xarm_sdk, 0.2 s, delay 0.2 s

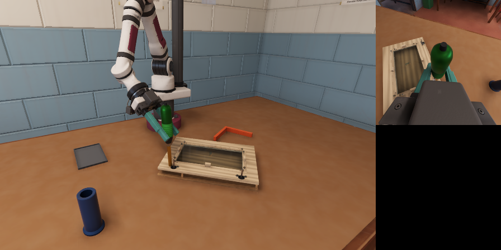R 378 -154 153, 70 30 -65, 35 -94 -6, 31. Camera 873 -397 426, -78 48 -40, 52 86 2
arm.set_servo_cartesian([378.4, -154.2, 153.1, -174.9, -49.3, 16.5])
arm.set_gripper_position(333)

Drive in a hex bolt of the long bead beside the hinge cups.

arm.set_servo_cartesian([383.0, -164.7, 150.3, -167.9, -48.8, 10.6])
arm.set_gripper_position(0)
